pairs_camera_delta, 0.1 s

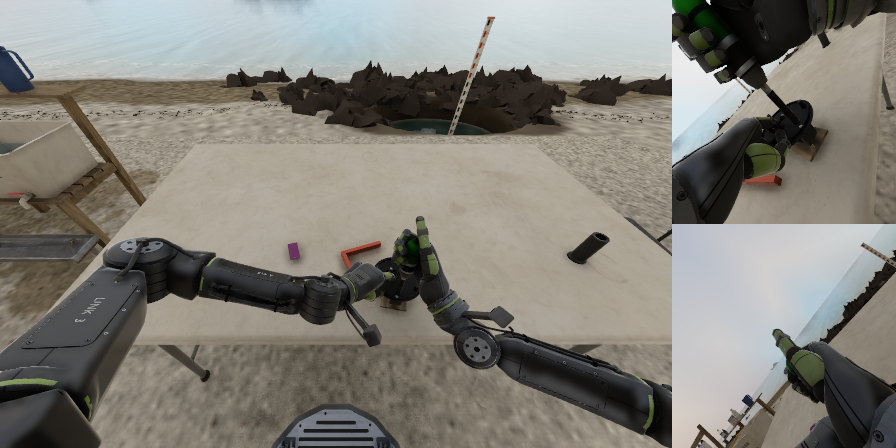R 94 42 460, -93 -36 8, 35 -80 49, 0, tips 69 94 80, 22 47 83, 6 37 72, -11 36 72, -28 43 74. L 92 176 599, 20 54 82, -68 68 -28, 0, tips 33 -78 95, 29 -113 120, 5 -40 64, -9 -38 59, -22 -37 55. Base. Head 0 45. Camera 592, 0 -71 -71

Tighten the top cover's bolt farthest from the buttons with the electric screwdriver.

R: position x=+0 y=+1 z=+2 rotation rx=-0.1 ry=+0.1 rz=-0.2 thumb thumb_x=-5 thumb_y=+2 thumb_z=+0 index index_x=+0 index_y=-1 index_z=-2 middle middle_x=+0 middle_y=+1 middle_z=-3 ring ring_x=+0 ring_y=+1 ring_z=-3 little little_x=+0 little_y=+0 little_z=-1 | L: position x=-1 y=+4 z=+3 rotation rx=-0.8 ry=-0.8 rz=+0.6 thumb thumb_x=+0 thumb_y=+0 thumb_z=-1 index index_x=-1 index_y=+9 index_z=+4 middle middle_x=+0 middle_y=+0 middle_z=+0 ring ring_x=+0 ring_y=+0 ring_z=+1 little little_x=+0 little_y=+0 little_z=+0 | base forward=+0 left=+0 turn_left=+0.0
